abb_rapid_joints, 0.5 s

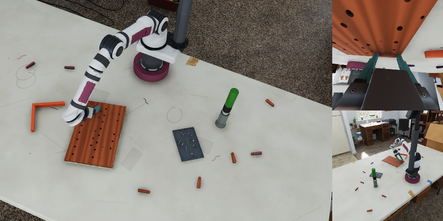R joints 11 69 64 -51 109 -52, 339 -137 31, -69 -14 -71, 20 -98 0, 56. Camera 1062 356 1255, -56 -13 -82, -37 92 11
MoveAbsJ [11.4,68.6,64.0,-50.9,109.0,-51.7], vmax, fine, tool0;
g_MoveTo 56.0;

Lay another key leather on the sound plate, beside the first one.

MoveAbsJ [11.3,66.8,65.1,-51.1,110.0,-52.1], vmax, fine, tool0;
g_MoveTo 52.9;
